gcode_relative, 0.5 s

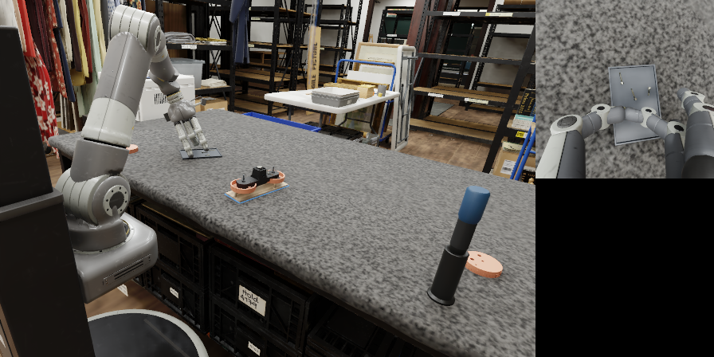R 577 246 34, 25 -32 -91, -65 -76 9, 0, tips 0 -11 158, 30 94 176, 0 8 160, -30 95 176. Base. Camera -236 -680 427, 75 53 -40, 60 -80 7

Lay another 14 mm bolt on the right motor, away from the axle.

G91 G1 X-4.3 Y-12.3 Z11.8 A2.3 B1.8 C-2.3 S0.0
